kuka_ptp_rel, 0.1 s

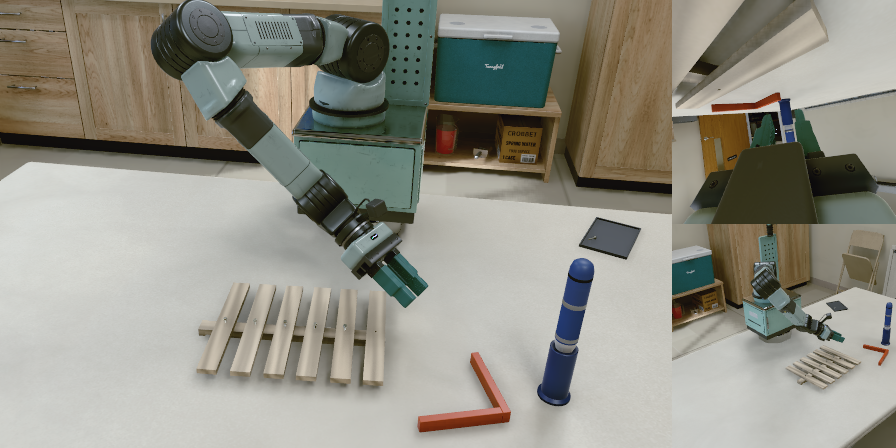R joints 39 75 37 133 -48 -31 132, 374 135 76, 37 76 -53, -90 44 0, 31. Camera 1276 149 682, -87 -14 -47, -16 99 1

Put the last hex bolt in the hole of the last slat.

PTP_REL {A1 -4.78, A2 -1.74, A3 -0.17, A4 0.54, A5 4.44, A6 0.06, A7 -0.73}
